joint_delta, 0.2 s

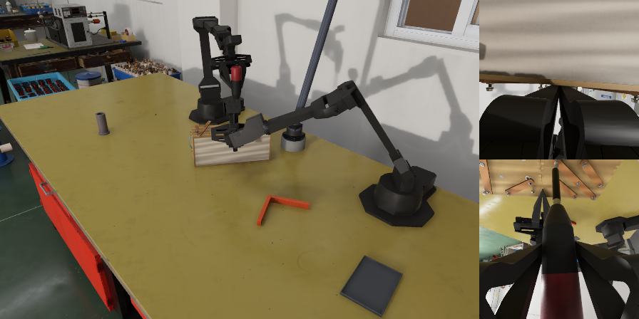R joints 66 -20 112 2 41 -2, 222 -100 282, 28 68 -68, -92 39 1, 36. L joints 49 38 77 78 72 -111, 273 -65 135, -57 -76 -31, 80 -60 -1, 0. Camera 1002 781 664, -58 -64 -50, -74 67 1

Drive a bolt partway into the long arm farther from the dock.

R500500500500500500490
